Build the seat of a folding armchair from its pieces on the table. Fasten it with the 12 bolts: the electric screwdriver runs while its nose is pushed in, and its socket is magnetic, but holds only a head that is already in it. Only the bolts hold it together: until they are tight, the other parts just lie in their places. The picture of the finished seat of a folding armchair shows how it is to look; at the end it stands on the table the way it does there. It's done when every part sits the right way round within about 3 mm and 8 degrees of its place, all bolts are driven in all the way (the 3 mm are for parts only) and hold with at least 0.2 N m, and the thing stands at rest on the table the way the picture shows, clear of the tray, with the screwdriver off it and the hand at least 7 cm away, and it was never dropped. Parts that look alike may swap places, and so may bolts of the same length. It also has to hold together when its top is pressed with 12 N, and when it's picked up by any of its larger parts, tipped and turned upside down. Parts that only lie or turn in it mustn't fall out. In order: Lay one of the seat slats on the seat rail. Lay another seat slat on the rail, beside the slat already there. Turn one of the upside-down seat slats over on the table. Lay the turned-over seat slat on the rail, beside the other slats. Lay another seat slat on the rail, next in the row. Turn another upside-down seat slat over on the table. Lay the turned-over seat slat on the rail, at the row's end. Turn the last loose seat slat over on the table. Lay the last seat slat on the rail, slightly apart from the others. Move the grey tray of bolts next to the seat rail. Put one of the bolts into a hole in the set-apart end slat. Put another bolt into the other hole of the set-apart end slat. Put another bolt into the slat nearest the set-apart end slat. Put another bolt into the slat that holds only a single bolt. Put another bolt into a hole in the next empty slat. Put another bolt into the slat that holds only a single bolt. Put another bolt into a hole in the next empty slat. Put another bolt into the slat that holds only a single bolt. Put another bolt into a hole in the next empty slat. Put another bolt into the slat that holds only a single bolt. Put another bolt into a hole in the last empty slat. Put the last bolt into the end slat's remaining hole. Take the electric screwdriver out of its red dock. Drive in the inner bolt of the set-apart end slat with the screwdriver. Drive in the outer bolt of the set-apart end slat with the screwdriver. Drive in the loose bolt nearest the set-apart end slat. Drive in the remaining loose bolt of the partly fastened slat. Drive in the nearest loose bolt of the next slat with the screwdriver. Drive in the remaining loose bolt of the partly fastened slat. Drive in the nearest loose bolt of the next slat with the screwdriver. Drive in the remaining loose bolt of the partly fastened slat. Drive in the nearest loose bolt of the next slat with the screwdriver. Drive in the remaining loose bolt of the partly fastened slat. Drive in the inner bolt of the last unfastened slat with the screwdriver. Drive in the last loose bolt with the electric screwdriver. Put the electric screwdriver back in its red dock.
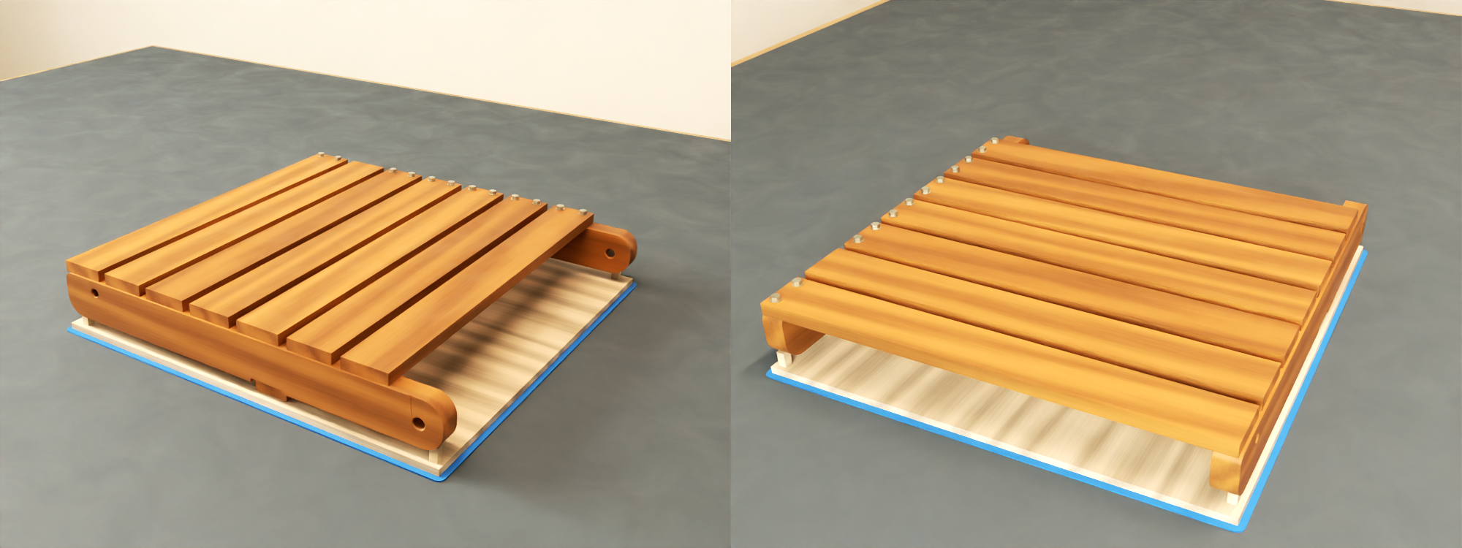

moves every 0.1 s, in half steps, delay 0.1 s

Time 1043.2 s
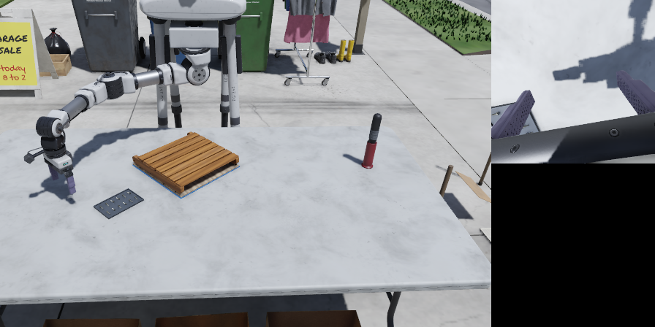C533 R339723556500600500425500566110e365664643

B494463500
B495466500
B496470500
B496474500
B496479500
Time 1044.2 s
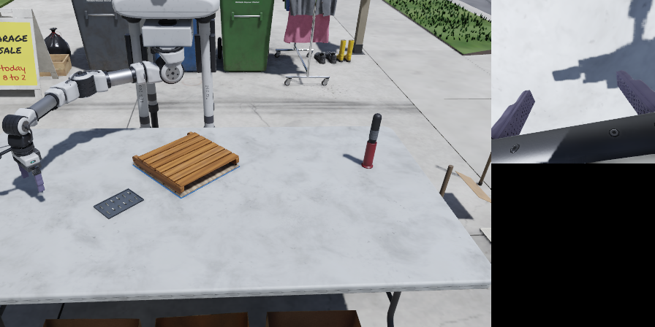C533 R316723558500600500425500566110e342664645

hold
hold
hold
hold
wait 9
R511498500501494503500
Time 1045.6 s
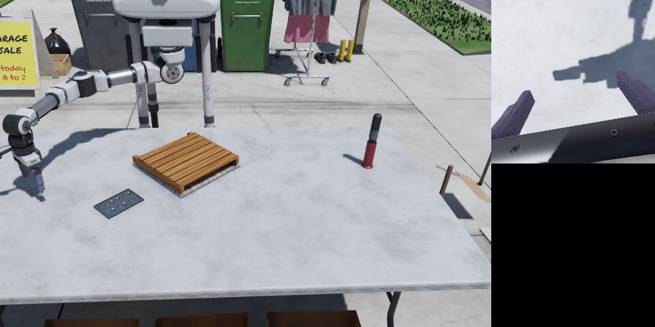C533 R316723558500600500425500566110e342664645

R525494497505484504460
R547492495510468508460
R568494493515454510460
R585496493519444512500
R596498492523438512460
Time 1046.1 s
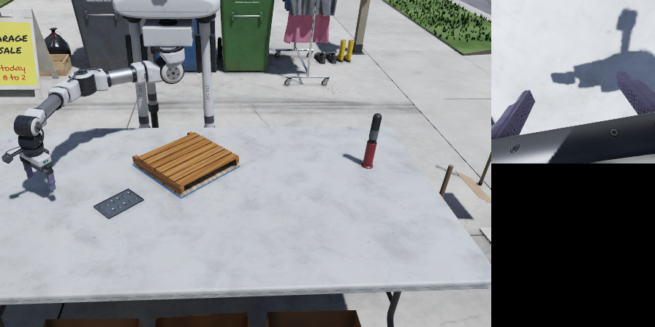C533 R328722557492599507410490543101e344661642

R601498491526436511460
R601500491527436509460
R595504493529436508460
R593506494533438505460
R595512495535440504460e556484441
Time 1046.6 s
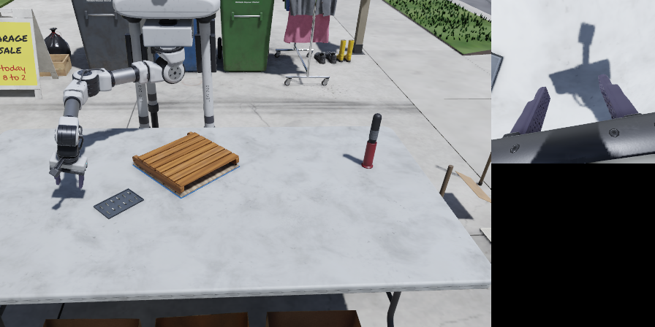C533 R354722555474594521404478481051e353658630

R597516494536440502469e567476436
R595522493537444500500e576478436
R587526492536450497500e581484438
R572534493531460498500
R554534494522472498500
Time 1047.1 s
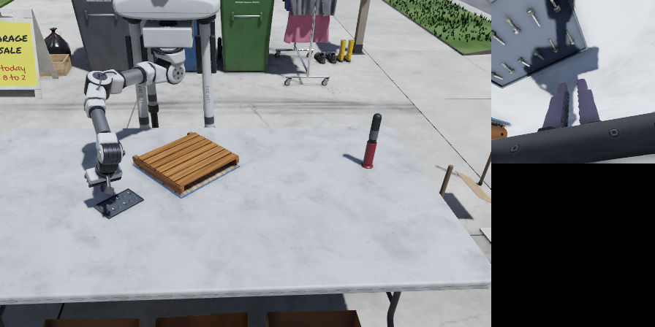C533 R379727554459585534428493431013e373654614

R531530498513484499500
R513518499504492500500
R504510502
hold
R500500500500500500500
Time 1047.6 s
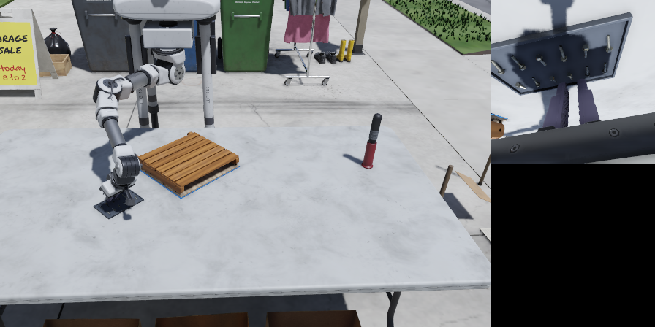C533 R385733553456582537436500423013e377658611

hold
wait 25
R501502498500496500500
R503506499500492500500
R503508499500492500500
R502510501500494500500
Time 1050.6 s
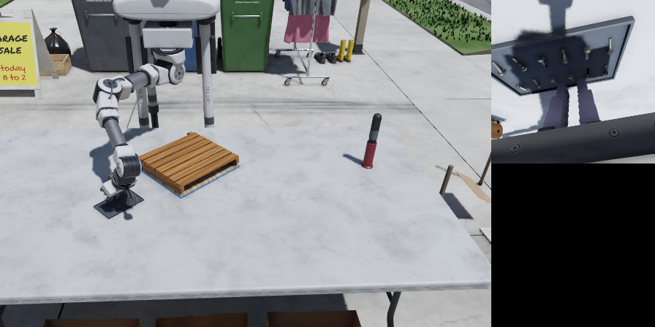C533 R385734553454582535439500421013e377658611

R502510501500496500500
R500508500
R500504500
R500504500
hold
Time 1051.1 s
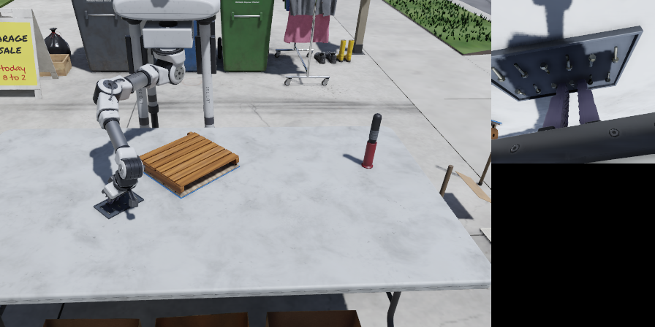C533 R385736553454582534441500420013e377658611

hold
R500500500500500500487
hold
hold
hold
hold
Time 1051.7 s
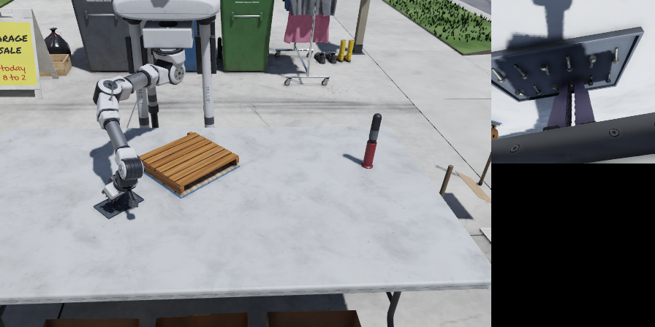C533 R385736553454582534441500420006e377659611

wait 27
R500498500
R503490499501498498500
R510476502503496493500
R524460505505492483500
R538448507508484471500e488460513
R556446512510476459500
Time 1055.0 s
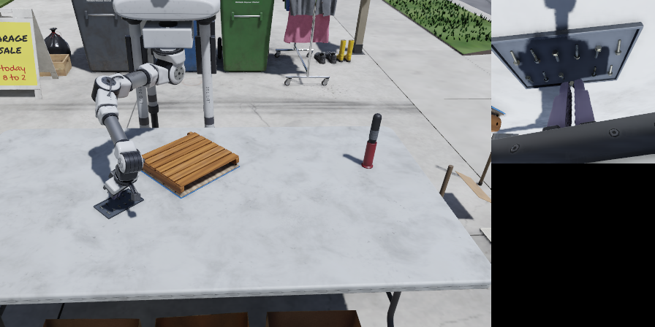C533 R389730554460585534445507417006e376656612

R570450513512470449500e481474516
R582462516511464440500
R588472516508462437500
R592482518505460435500
R595484517500460435500
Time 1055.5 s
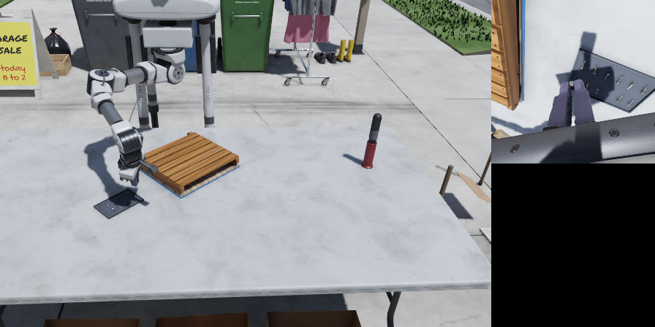C533 R409719558495594534485533407006e370651616

R593490516496462436500
R592496518492462434500
R588502516488462435500
R585504513485466440500
R573508512486472449500
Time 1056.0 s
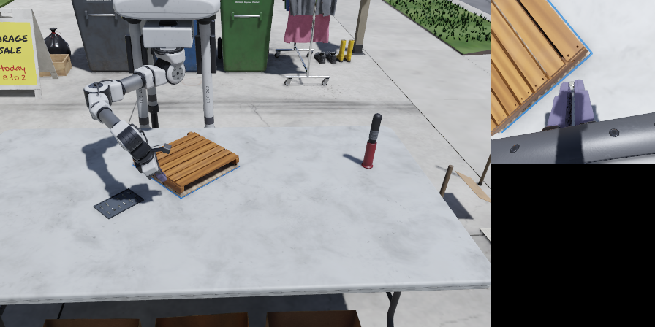C533 R434717562537587534537520409006e365665619

R556514512486478460500
R536514508492486473500
R518510503495494485500
R507506499
hold
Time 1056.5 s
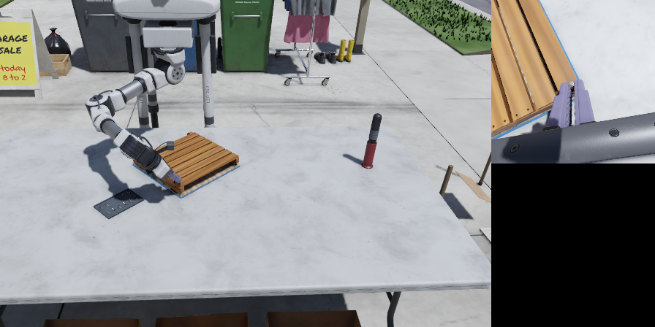C533 R445720564555577533552500415006e364678621

hold
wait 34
R502500501
R502504501
R502508501
R502510501
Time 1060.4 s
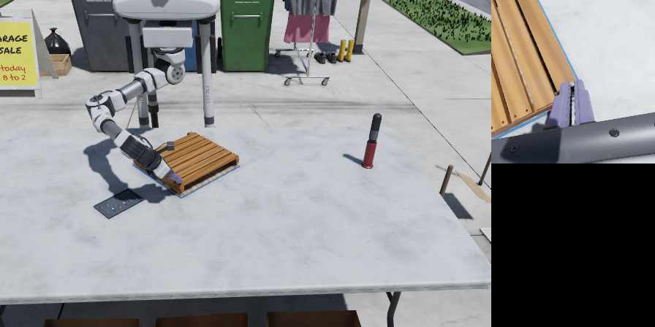C533 R445720564554577533552500415006e364679621

R503510503
R504508502
R500506500
R501506498
R499508497
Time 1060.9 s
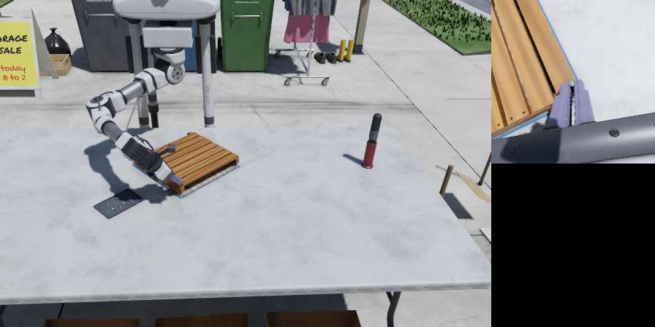C533 R445722564554577533552500415006e364680621

hold
R499508497499500502500
hold
hold
hold
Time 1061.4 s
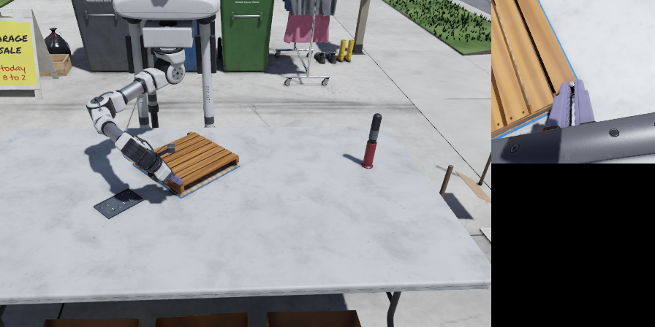C533 R445722564555577534553500415006e365680621

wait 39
R499506497
hold
hold
hold
hold
hold
R497508497
hold
hold
hold
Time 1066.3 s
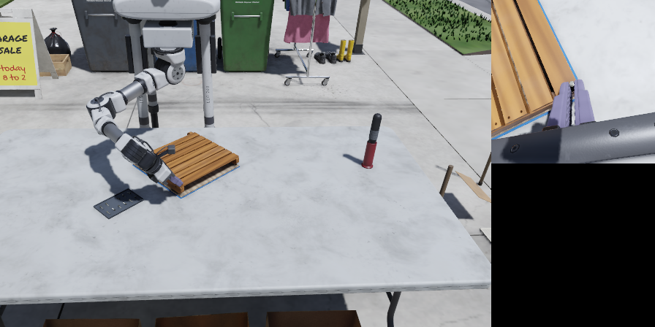C533 R445723564554577534552500415006e365680620

hold
hold
R498500499500500500514
R498500499500500500505
hold
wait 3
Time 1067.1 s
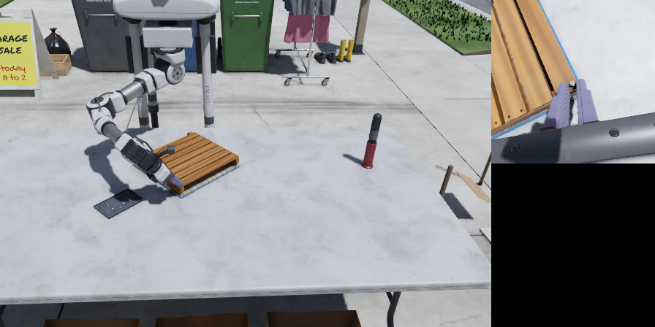C533 R445723564554577534552500415011e365680621

hold
hold
hold
hold
hold
